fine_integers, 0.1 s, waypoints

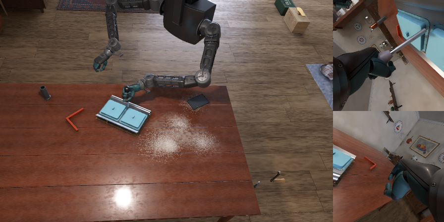R 621 -259 145, 43 0 -91, 91 0 43, 3, tips 17 34 106, 18 60 108, 7 44 74, -10 40 66. L 701 86 187, 91 42 -4, -42 91 5, 0, tips 36 -62 103, 20 -35 72, 5 -34 71, -9 -30 65. Base. Camera 1343 843 1419, -50 -33 -80, -64 76 8
62063,-25884,14542,19754,19778,4372,256,1722,3418,10633,1835,5986,10780,659,4362,7397,-996,3991,6614,70104,8585,18709,-3095,15990,3757,0,3587,-6184,10336,1965,-3467,7159,543,-3352,7060,-904,-3039,6509,0,0,0

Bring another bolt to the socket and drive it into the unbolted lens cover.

62070,-25946,14586,19824,19818,4393,234,1733,3435,10639,1754,5958,10770,625,4280,7336,-997,4026,6546,69967,9143,18118,-3194,16039,3779,0,3450,-6404,10224,2075,-4456,5684,503,-4446,5947,-982,-4040,5309,2,-2,0
